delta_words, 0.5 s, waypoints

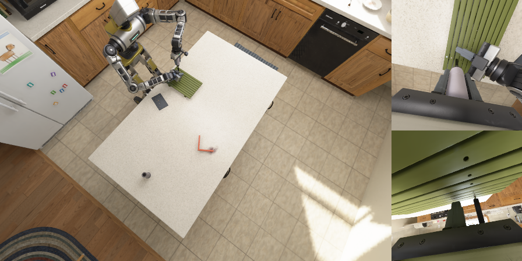R -81 1309 961, 59 58 57, -70 0 72, 0. L -114 1176 987, 0 100 0, -58 0 -81, 34. Base. Camera 1364, 3 95 30, 100 -4 0

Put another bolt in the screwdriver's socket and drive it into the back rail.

R right 0 L right 1 down 6 away 1 close 10 B500500500
